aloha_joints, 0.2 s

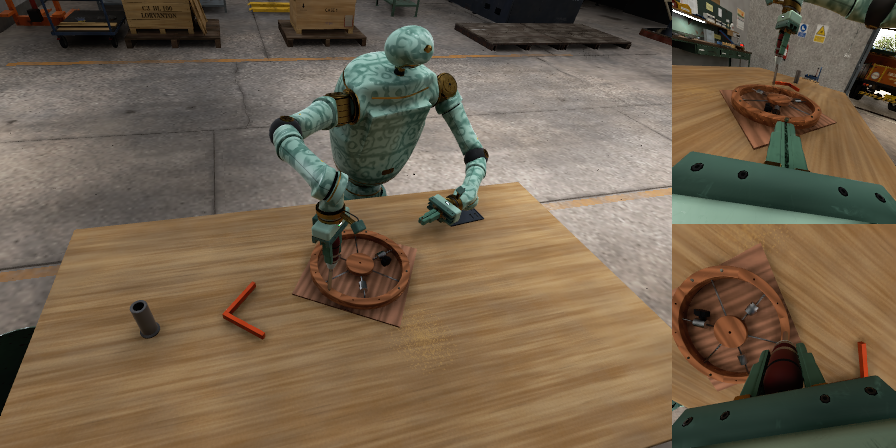R joints 122 62 -107 64 -113 106 -64, 582 -515 948, 9 6 -99, 52 -85 0, 35. L joints 55 20 -64 89 -69 35 -85, 503 -112 844, 7 -99 -9, -100 -7 0, 2. Torso joints 213. Base. Camera 1128 -873 1631, -62 41 -66, 50 86 6
[0.958, 0.354, -1.113, 1.557, -1.205, 0.609, -1.476, 0.02, 2.129, 1.075, -1.864, 1.113, -1.967, 1.850, -1.121, 0.32, 0.213, 0.000, 0.000, 0.000]

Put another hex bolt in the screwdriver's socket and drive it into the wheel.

[0.957, 0.355, -1.113, 1.558, -1.204, 0.609, -1.477, 0.00, 2.155, 1.076, -1.867, 1.132, -1.980, 1.878, -1.112, 0.22, 0.213, 0.000, 0.000, 0.000]
